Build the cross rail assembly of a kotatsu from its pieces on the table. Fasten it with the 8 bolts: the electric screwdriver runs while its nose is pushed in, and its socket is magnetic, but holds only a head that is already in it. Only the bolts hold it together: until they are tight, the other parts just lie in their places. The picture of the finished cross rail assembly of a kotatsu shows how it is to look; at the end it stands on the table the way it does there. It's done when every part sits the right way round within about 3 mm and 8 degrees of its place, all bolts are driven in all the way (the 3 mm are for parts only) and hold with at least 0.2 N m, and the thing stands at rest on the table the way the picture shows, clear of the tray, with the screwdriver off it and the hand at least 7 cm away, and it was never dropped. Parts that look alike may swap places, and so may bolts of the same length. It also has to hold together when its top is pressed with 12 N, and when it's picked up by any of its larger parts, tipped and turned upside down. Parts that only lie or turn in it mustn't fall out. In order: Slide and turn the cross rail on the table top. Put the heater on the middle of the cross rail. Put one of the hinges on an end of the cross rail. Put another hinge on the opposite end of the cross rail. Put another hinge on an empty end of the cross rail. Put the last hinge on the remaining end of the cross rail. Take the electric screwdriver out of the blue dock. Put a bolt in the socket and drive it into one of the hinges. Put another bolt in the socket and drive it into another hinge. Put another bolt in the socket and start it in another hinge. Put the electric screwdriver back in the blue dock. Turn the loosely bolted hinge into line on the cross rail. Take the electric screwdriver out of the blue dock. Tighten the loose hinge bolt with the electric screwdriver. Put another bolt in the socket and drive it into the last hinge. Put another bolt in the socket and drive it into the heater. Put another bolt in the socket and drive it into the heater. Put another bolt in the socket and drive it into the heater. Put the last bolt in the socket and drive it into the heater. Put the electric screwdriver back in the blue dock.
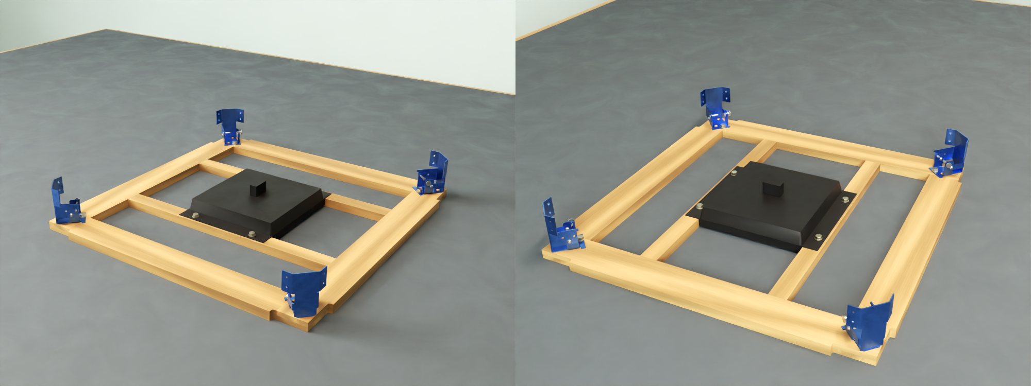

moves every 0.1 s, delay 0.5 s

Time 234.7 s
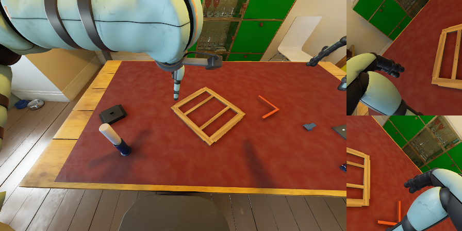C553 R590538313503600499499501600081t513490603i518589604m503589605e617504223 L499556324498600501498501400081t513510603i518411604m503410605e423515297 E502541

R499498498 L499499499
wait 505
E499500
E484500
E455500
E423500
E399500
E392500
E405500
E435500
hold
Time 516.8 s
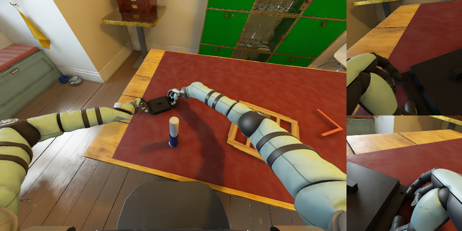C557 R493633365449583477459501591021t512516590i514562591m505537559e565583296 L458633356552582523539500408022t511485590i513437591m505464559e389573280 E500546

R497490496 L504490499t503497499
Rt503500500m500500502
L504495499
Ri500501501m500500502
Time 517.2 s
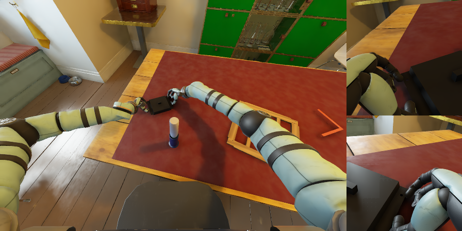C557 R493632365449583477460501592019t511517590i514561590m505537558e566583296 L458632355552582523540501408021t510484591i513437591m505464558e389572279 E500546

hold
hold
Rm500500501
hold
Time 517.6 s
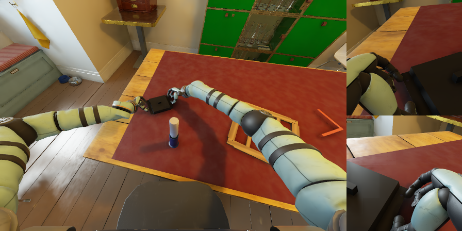C557 R492631365449583477460500592019t511517591i514561590m505537560e566582296 L458630355552582523540501408021t510484591i514437591m505464558e389571279 E500546

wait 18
R497494496 L504495499
R497500496 L504501499
R497505496 L504506499e507505504
R498504496 L504504499
R498504497 L504502499
R499504498t502499500i500501501m500500501 L502500500t502499500i500502500m500500501
R499502499t501498500i500502501 L501500500t502501500i500501500m500500503
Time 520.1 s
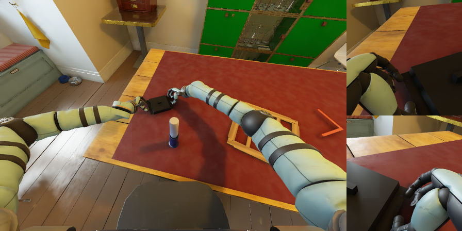C557 R492632365448583477460500592019t511517591i514561591m505537561e566583296 L458632355552582523539501408021t511484591i513437591m505464558e389572279 E500546

R501501500t500497501i499502501m500500501 L500500500t502502500i500498500m500500505
R502501500t500497501i499503501 L499499499t502503500
R503501500i499504501 L498498499
R505501499t499497501 L497498499
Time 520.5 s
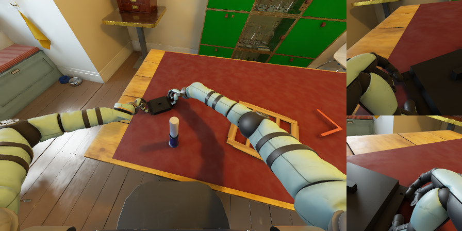C557 R493633366448582477459500591019t513518590i514562591m505537561e564584297 L458634356553582523539501408020t512483590i514438591m505464558e389574280 E500546

R506500499i499505501 L497498498
R506499500t498497501i498505502 L498497498
R506497501 L497494498
R506493501 L497491498
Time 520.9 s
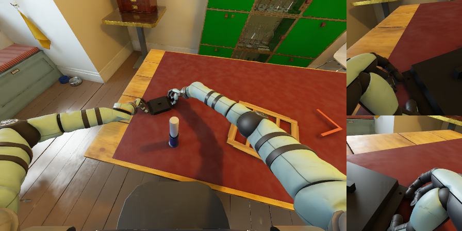C557 R493633367449583477459500591020t514516590i514561590m505537562e563584297 L457634356553582523539501408023t514485590i514436591m505464562e389573280 E500546

R506485501t499500500i499503501e507491504 L497485497t499500500e495488501
R505477501t500501500i500499500 L497478496
R505472500i500498499 L496472496
R505470500 L496470496
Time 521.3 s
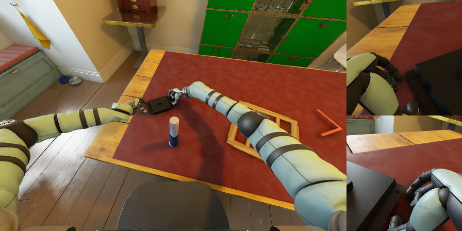C557 R495633367449583477459500591024t513513591i513564591m505537562e564584297 L456633355553582523539501408024t514486590i514436591m505464563e388572279 E500546

R504475500 L497476497
R503483499i500499500 L498485499
R502491499 L499492500
hold
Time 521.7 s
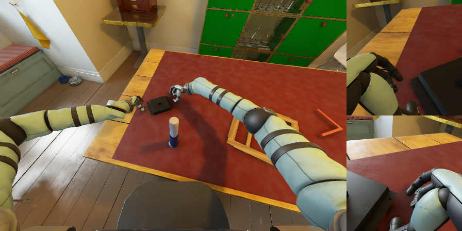C557 R497625368449583477459500591025t513514591i513566592m505537562e569579298 L454625354553582523539501408023t513486590i514436591m505464563e384566277 E500546

R500498499 L501498499
hold
hold
hold
